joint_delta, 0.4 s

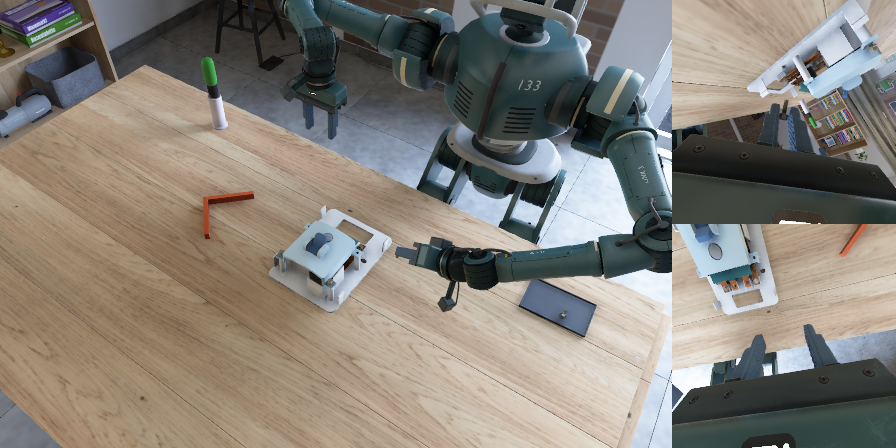R joints 140 74 -121 126 -69 97 49, 329 -310 266, 0 1 -100, 0 -100 -1, 53. L joints 85 35 -111 98 -31 33 51, 414 -25 105, -16 -84 -52, 61 -50 61, 13. Torso joints 344. Base. Camera 1104 271 1027, -55 -38 -75, -57 82 0

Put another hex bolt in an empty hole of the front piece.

L467449515465613430653487 B500500500
